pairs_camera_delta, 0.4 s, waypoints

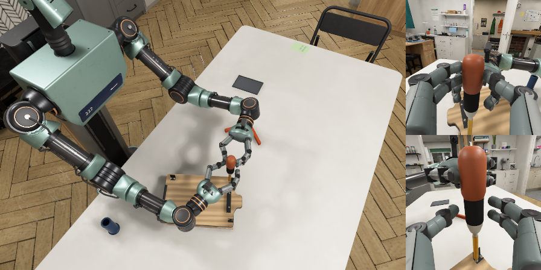R 95 122 960, 66 -65 37, 75 54 -39, 43, tips 0 -31 145, 12 30 146, -12 30 146. L 99 85 924, -37 79 -49, -93 -28 24, 27, tips 0 21 145, 12 -23 146, -12 -23 146. Base. Camera 1088, -5 -56 -83

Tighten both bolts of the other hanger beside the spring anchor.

R: position x=+12 y=+2 z=-1 rotation rx=+0.1 ry=+0.2 rz=-0.8 grip=-9 thumb thumb_x=+0 thumb_y=+4 thumb_z=+0 index index_x=+0 index_y=-4 index_z=+0 middle middle_x=+0 middle_y=-5 middle_z=+0 | L: position x=+13 y=+4 z=+0 grip=-15 thumb thumb_x=+0 thumb_y=-32 thumb_z=-17 index index_x=+0 index_y=+26 index_z=-10 middle middle_x=+0 middle_y=+27 middle_z=-12
